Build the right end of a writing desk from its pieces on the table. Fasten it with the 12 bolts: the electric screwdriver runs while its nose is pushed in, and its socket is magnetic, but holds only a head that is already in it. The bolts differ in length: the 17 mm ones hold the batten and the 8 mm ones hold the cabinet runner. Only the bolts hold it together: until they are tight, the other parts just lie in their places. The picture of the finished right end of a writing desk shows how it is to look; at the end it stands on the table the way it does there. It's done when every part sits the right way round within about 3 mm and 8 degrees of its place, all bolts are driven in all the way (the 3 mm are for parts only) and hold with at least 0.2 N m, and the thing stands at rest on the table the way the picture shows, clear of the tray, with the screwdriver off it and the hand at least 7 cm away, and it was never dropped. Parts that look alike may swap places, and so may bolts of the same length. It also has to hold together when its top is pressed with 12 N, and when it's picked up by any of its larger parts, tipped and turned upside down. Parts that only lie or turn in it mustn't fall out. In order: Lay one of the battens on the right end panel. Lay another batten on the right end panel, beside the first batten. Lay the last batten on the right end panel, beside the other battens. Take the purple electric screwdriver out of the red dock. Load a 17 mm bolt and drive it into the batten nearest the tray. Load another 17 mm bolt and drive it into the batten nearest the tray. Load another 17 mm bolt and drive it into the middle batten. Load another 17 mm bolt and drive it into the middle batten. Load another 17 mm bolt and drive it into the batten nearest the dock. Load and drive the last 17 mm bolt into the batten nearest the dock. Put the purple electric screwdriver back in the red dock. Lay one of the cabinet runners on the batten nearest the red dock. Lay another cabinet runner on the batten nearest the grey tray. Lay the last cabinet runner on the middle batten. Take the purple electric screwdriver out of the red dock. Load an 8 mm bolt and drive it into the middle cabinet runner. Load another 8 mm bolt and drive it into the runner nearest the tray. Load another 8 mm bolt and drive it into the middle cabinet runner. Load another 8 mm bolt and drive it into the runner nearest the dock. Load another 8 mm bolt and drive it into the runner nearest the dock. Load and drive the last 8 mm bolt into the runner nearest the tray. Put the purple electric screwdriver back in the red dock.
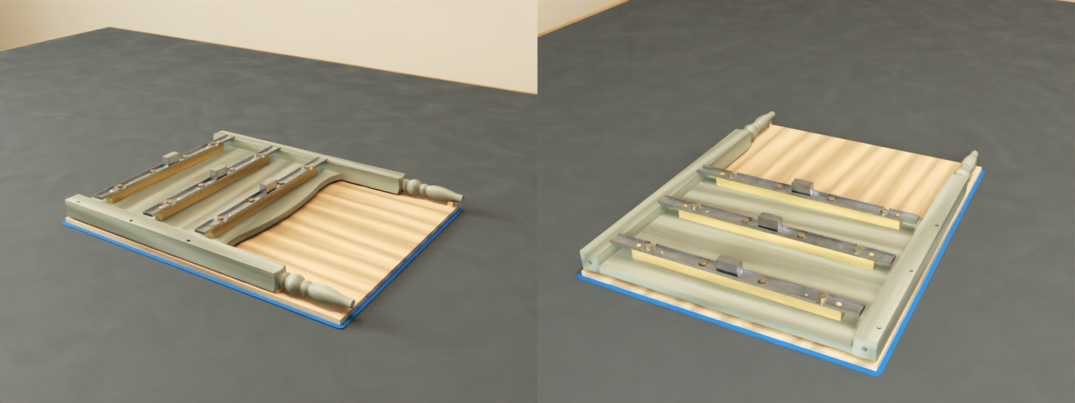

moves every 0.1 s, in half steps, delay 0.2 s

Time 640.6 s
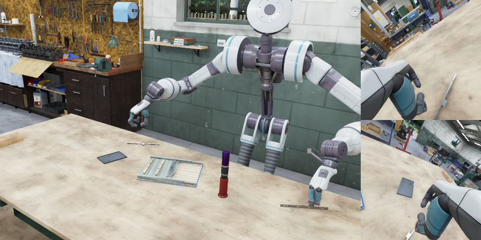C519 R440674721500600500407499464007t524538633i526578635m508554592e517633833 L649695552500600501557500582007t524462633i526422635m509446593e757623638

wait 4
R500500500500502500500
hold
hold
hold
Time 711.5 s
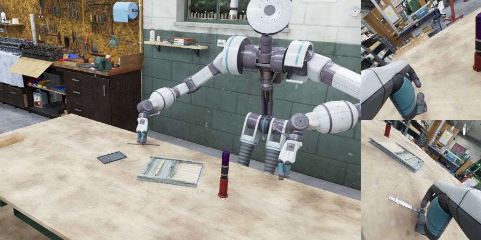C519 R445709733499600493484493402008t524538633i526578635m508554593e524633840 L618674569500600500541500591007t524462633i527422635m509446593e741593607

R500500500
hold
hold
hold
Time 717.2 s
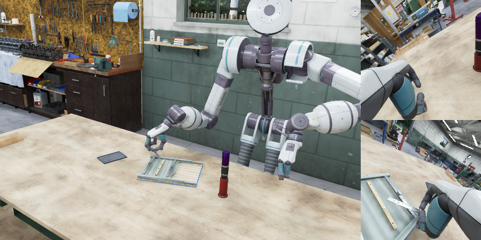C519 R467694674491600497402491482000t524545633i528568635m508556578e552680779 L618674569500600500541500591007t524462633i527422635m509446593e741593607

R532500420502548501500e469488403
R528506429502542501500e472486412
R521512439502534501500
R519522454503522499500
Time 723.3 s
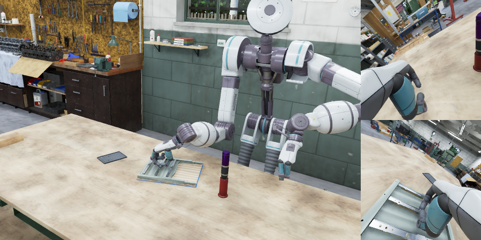C519 R477704647490599503406490534000t524547632i528566635m509556579e574681728 L618674569500600500541500591007t524462633i527422635m509446593e741593607

Rt501493502i499509501
Rt500493502i499508502m500500508
Rt500493502i499503501m500500506
R498500499t500496501e489500506
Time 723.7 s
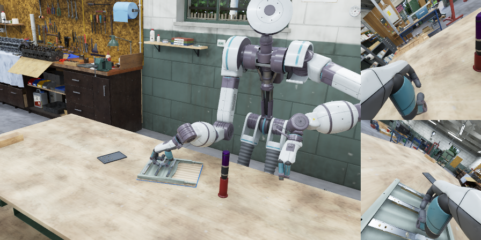C519 R478704648490599503406489534000t524544632i527574635m509555587e572681729 L618674569500600500541500591007t524462633i527422635m509446593e741593607

R499496497t500499500e480500511
R498492499t500501500
R500490500
R500482500t500499500i500502500
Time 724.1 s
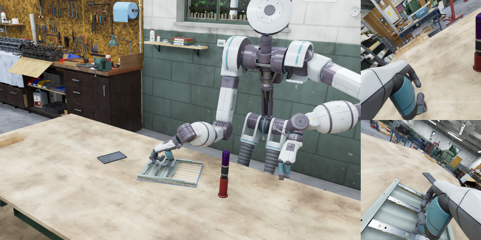C519 R477703647490599503406489534006t524539633i526576636m509554593e569681731 L618674569500600500541500591007t524462633i527422635m509446593e741593607

R500474500t500499500
R490468507
R476466515
R455470526e464496508
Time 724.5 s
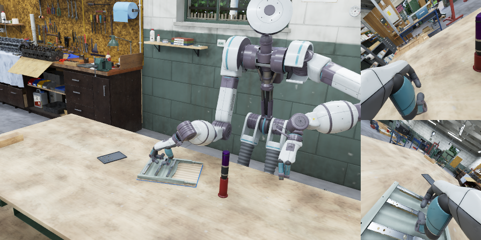C519 R477699647490599503406490534007t524539634i526578636m509554593e568681730 L618674569500600500541500591007t524462633i527422635m509446593e741593607

R441476533
R444480532
R458484525
R476492513
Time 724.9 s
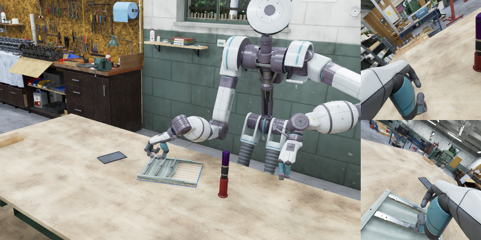C519 R467693653490599503406490534007t524539634i526578636m509554593e561680731 L618674569500600500541500591007t524462633i527422635m509446593e741593607

hold
hold
hold
hold
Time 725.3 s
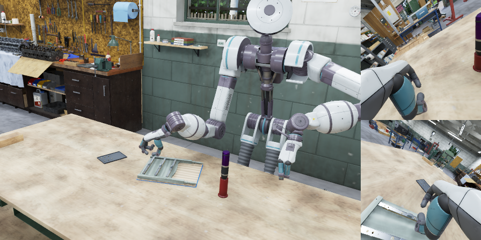C519 R463691655490599503406490534007t524539634i526578636m509554593e559679732 L618674569500600500541500591007t524462633i527422635m509446593e741593607

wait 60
Lt500501502i499498503m500500501
Lt500508510i499488513m499498514
Lt500525519i500468519m498488538
Lt498543518i503456515m499453556
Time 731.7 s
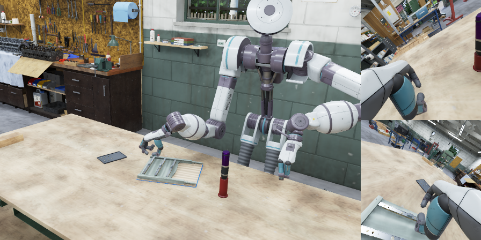C519 R463691655490599503406490534007t524539634i526578636m509554593e559679732 L618674569500600500541500591010t524464636i526419640m509446596e741593607

Lt500542509i507463505m501428546
Lt499527501i507480499m502445525
Lt498512498i505492498m502468503
Lt498505499m501486499
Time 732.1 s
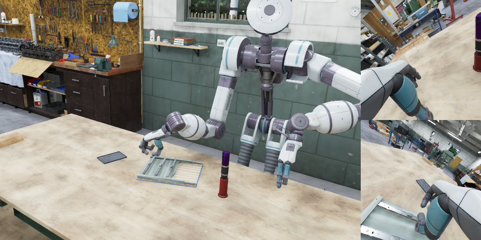C519 R463691655490599503406490534007t524539634i526578636m509554593e559679732 L618674569500600500541500591101t524506653i530375655m508392654e741593607

Lm500491499
hold
L500496500t500493501i500506501m500505500
L496488500t500490501i500510501m500510500
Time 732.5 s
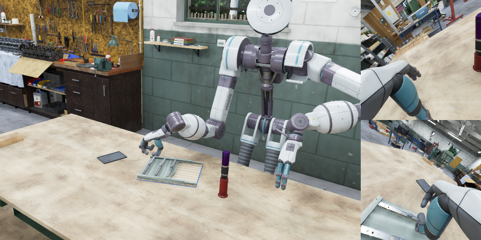C519 R463691655490599503406490534007t524539634i526578636m509554593e559679732 L618674569500600500541500591119t522514652i533370653m509370654e741593607

L488476501500502500500t499488501i500512501m500512500
L472464503500504500500t499490500i501511500m500512500
L454456504500508500500t500490500i501510500m500511500
L435452503500512500500t500489500i500511500m500511500
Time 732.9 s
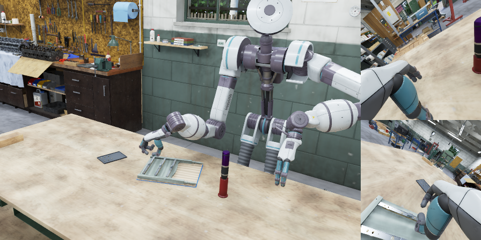C519 R463691655490599503406490534007t524539634i526578636m509554593e559679732 L615669570500600500542500591098t521501653i533383655m509383654e740593606

L421452504500516500500t500489500i500511500m500511500
L411456508500518500500t500488500i500511500m500511500e433508463
L407460511500520500500t500489500i500511500m500511500
L406460508500520500500t500495500i500503500m500503500
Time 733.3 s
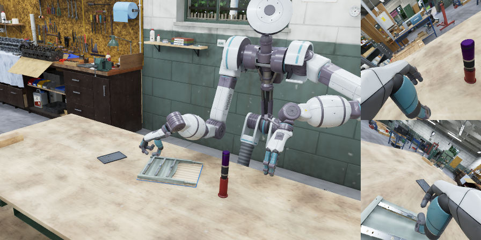C519 R463691655490599503406489534007t524539634i526578636m509554593e559679732 L599659571500600500552500586071t521488653i534397655m509396654e729595600

L406458508500520500500t501483498i499509499m500508498
L406458508500518500500t502469494i499516498m500515497
L408460509500518500500t503463491i498520497m500519496e420496473
L418464507500516500500t499510502i501496501m500497502
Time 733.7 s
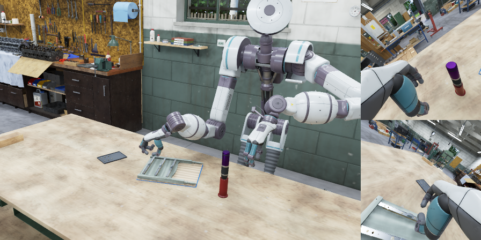C519 R463691655490599503406489534007t524539634i526578636m509554593e559679732 L579650572501600500564499577042t522470652i533408654m509407653e712597592

L431470506499514502500m500489503
L454482505499510502500
L472488503499506502500
hold
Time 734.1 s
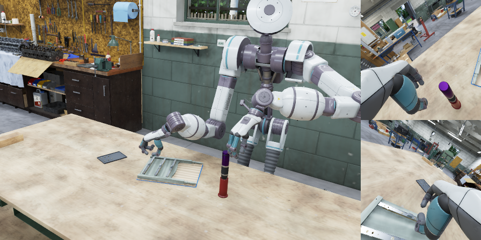C519 R463692655490599503406490534007t524539634i526578636m509554593e559679732 L565644574501600500571499570051t521477654i534405655m509405654e699596589

L498498499
hold
hold
hold
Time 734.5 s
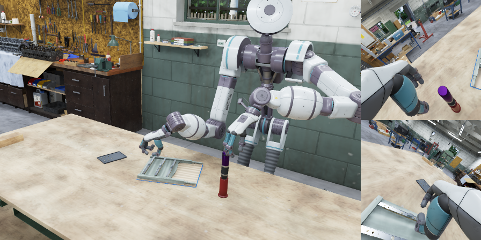C519 R463691655490599503406490534007t524539634i526578636m509554593e559679732 L563643573500600500572500570055t521480654i534404655m509404654e698596588

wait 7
L498502505501500498500
L492502514
L481504529502502495500
L469508543503502493500e456502491
L467518549503500493500
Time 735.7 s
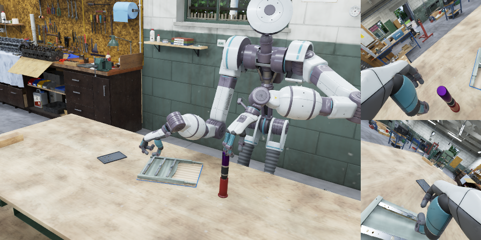C519 R463691655490599503406490534007t524539634i526578636m509554593e559679732 L563644575501600500572499570055t521480654i534404655m509404654e697596588

L470532548505500494500
L480548535504500495500
L490562517502500496500
L499566508e494526508
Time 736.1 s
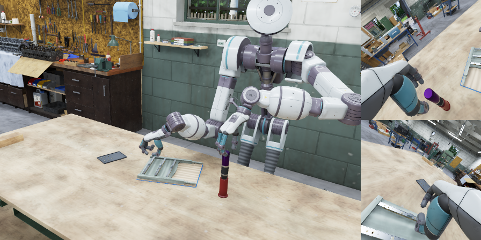C519 R463691655490599503406490534007t524539634i526578636m509554593e559679732 L556649585506600504572493569055t521480654i534404655m509404654e686600587

L500564504
L501558503
L503558503
L502546501
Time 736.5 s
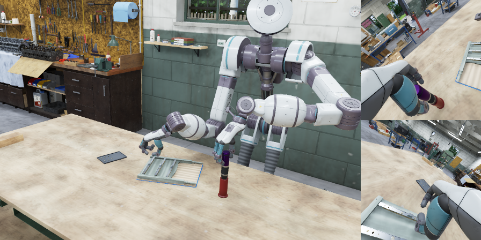C519 R463691655490599503406490534007t524539634i526578636m509554593e559679732 L555662587508600504572492569055t521480654i534404655m509404654e686606589

R500498500 L502538501
L500530500e501508503
L500522500
L500510500
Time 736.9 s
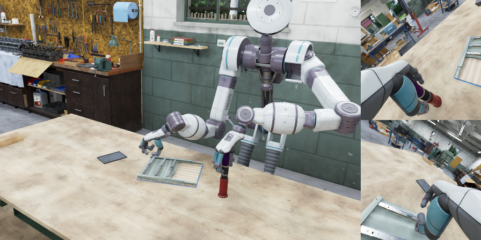C519 R463691655490599503406490534007t524539634i526578636m509554593e559679732 L556672587507600504572492569055t521480654i534404655m509404654e686609590

hold
hold
hold
hold
L500502500
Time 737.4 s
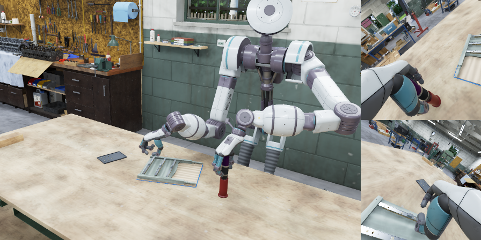C519 R463691655490599503406490534007t524539634i526578636m509554593e559679732 L556674587507600504572492569055t521480654i534404655m509404654e686610591

L500504500
L500508500
L500508500
L500508500
L500508500
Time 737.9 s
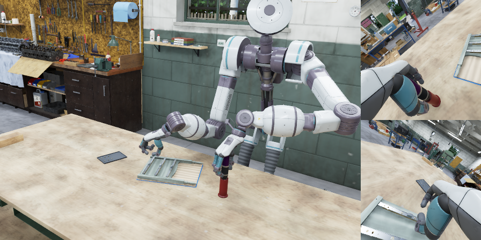C519 R463691655490599503406490534007t524539634i526578636m509554593e559679732 L556675587507600504572492569055t521480654i534404655m509404654e686610591

L500510500
L500510500
L500500500t501501499
hold
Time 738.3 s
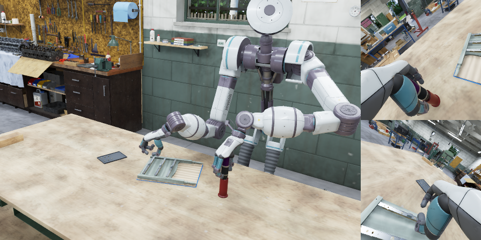C519 R463691655490599503406490534007t524539634i526578636m509554593e559679732 L555676587507600504572492569055t521480654i534404655m509404654e686611591

hold
hold
hold
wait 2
Lt500498501i500503500m500502500
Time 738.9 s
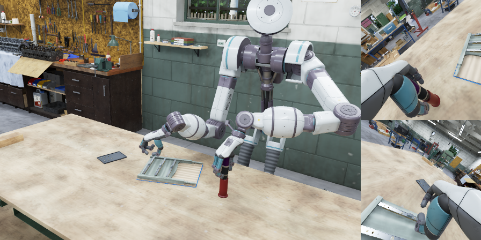C519 R463691655490599503406490534007t524539634i526578636m509554593e559679732 L556676587507600504572492569056t522481653i534404655m509404654e686611591

Lt500494501i500506500m500506500
Lt500491500i500510500m500509500
Lt499501500i500511500m500511500
Li500511500m500511500
Li500511500m500511500
Lt500502500i500506500m500507500
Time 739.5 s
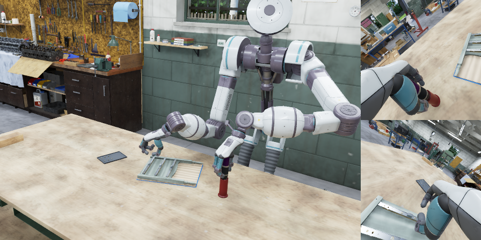C519 R463691655490599503406490534007t524539634i526578636m509554593e559679732 L556676587507600504572492569041t522476653i534415655m509414655e686611591

Li500501500m500505500
Lt501488498i499506498m500504498
Lt502473495i498513496m499510495
Lt503461489i497520493m499516492
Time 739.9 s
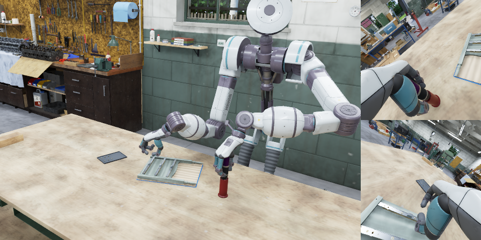C519 R463691655490599503406490534007t524539634i526578636m509554593e559679732 L555676587507600504572492569038t521480653i534421655m509421655e686611591

Li496521492m499518491
Lt503468490i496523492m499521491
Li496524492
L502498501
L502496501t503467489
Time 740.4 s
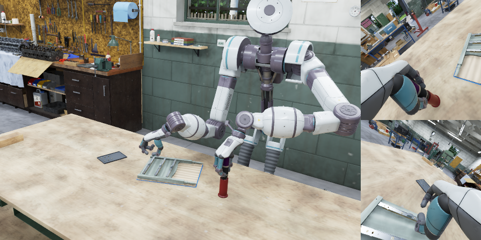C519 R463691655490599503406490534007t524539634i526578636m509554593e559679732 L555676587507600504572492569023t522468652i534424655m508424654e686611591

L504488502i495522491
L504478502
L501466503500500500500
L501456503497500501500
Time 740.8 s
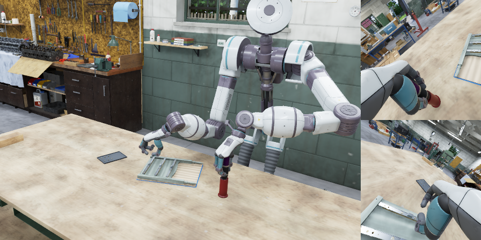C519 R463691655490599503406490534007t524539634i526578636m509554593e559679732 L555675587507600504572492569023t522469652i534425655m508424654e686611591

L502448501
L502442501497500501500t503466489
L500434500e500468489
L499428502
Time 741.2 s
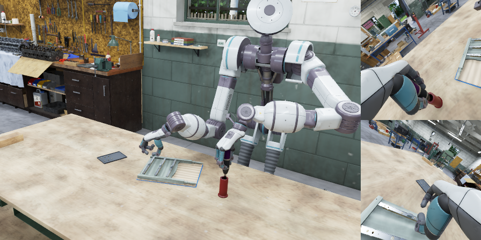C519 R463691655490599503406490534007t524539634i526578636m509554593e559679732 L556664587506600502572494569023t521469652i534425655m508425654e687607590

L499426502499500502500
L502434501
L502446501
L500462500t503466489e494478493
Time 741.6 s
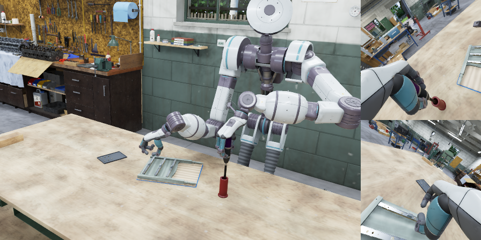C519 R463691655490599503406490534007t524539634i526578636m509554593e559679732 L556652588505600501572496569023t521469652i534425655m508425654e687602588

L500480500501500498500
hold
hold
hold
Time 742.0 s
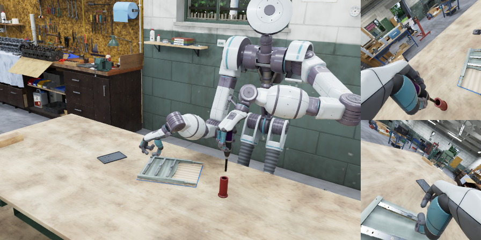C519 R463691655490599503406490534007t524539634i526578636m509554593e559679732 L556645588505600501572495569023t521469652i534425655m508425654e687598587

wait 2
B500499500
Lt502466489 B500496500
B500493500
B500489500
B500486500
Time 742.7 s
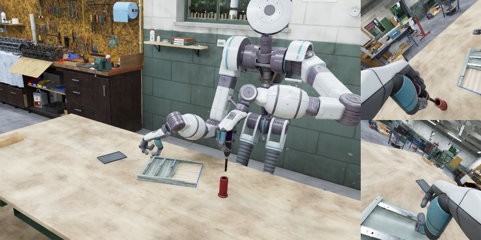C519 R463691656490599503406489534007t524539634i526578636m509554593e558679732 L556645588505600502572495569023t521469652i534425655m508425654e686598587

B500483500
B500481500
B500478500
B500476500
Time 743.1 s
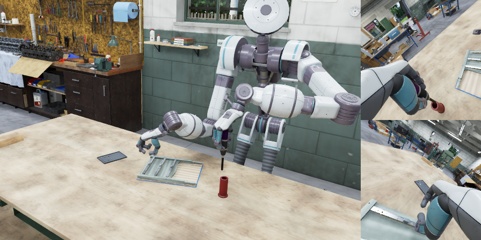C519 R457691659490599503406490534007t524539634i526578636m509554593e552679736 L550645592505600502572495569023t520469652i534425655m508425654e680598591

B500473500
B500470500
B500468500
B500467500
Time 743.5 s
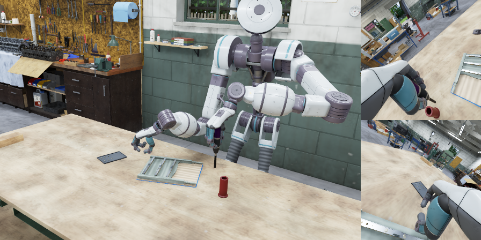C519 R448691665490599503406489534007t524539634i526578636m509554593e543679743 L541645598505600502572495569023t520469652i534425655m508425654e670598598

B500465500
B499463500
B499462500
B500461500
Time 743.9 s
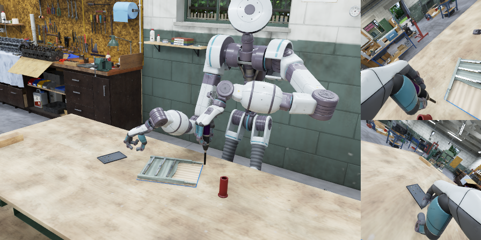C519 R436691673490599503406490534007t524539634i526578636m509554593e531679751 L529645606505600502572495569023t520469652i534425655m508425654e658598606

B500461500
L498498499 B500460500
B500460500
B500459500
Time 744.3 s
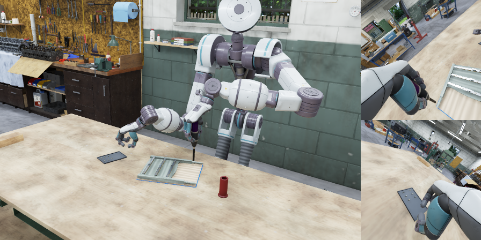C519 R423691683490599503406490534007t524539634i526578636m509554593e517679761 L516645615506600501572495569023t520469652i534425655m508425654e644598616

Lt503467489 B500459500
B500460500
B500461500
B500462500
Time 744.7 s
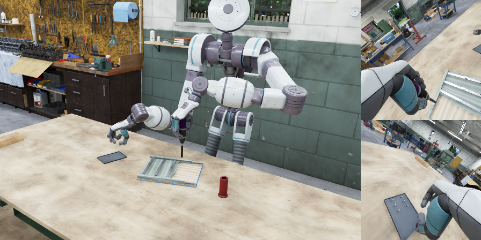C519 R408691693490599503406490534007t524539634i526578636m509554593e503679770 L501645625506600501572495569023t520469652i534426655m508425654e630598626

B500463500
B499465500
B499466500
B500468500
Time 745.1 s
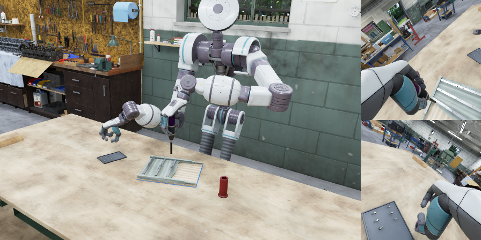C519 R397691701490599503406490534007t524539634i526578636m509554593e493679777 L489645633506600501572495569023t520469652i534426655m508425654e620598632

B500470500
B500472500
B500475500
B500478500
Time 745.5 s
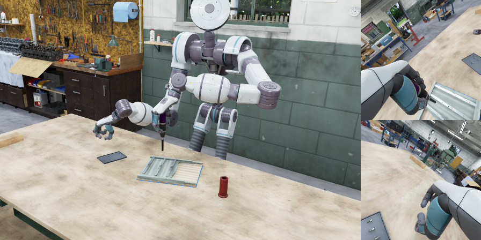C519 R384691710490599503406490534007t524539634i526578636m509554593e479679787 L477645642506600501572495569023t520469652i534426655m508425654e606598642

B500480500
B500483500
B500486500
B500489500
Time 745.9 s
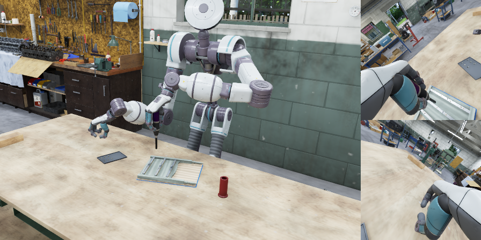C519 R377691714490599503406490534007t524539634i526578636m509554593e473679791 L470645647506600501572495569023t520469652i534426655m508425654e601598646

B500492500
B500495500
hold
hold
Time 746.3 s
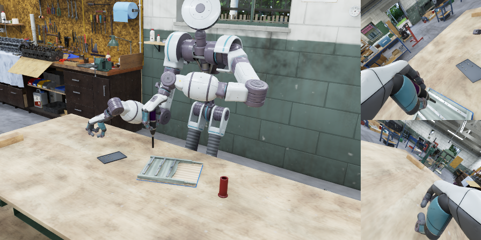C519 R373691717490599503406490534007t524539634i526578636m509554593e469679793 L466645649506600501572495569023t520469652i534426655m508425654e596598649

hold
hold
Li496522491
hold
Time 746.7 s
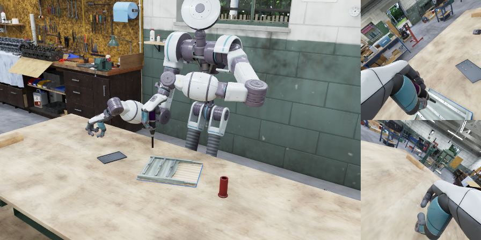C519 R373691717490599503406490534007t524539634i526578636m509554593e469679794 L466645650506600501572495569023t520469652i534426655m508425654e596598649

hold
hold
hold
hold
